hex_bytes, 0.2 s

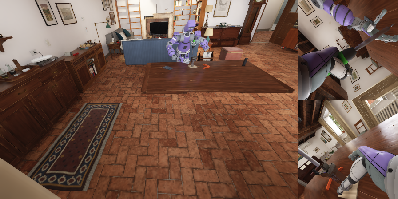R 567 694 1943, 95 26 15, 15 0 -99, 96, tips 15 -12 123, 21 106 124, 4 106 126, -13 107 122. L 613 472 1914, -33 10 -94, 94 -8 -34, 0, tips 14 -39 123, 18 -47 124, 6 -40 76, -10 -38 73. Base. Camera 1571, -3 59 81, 100 5 0

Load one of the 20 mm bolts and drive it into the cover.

8028008418008008000318018758098017BE80B8037C57F68017B1801800800800800800800FFF800800800800800800800800800800800800800800800
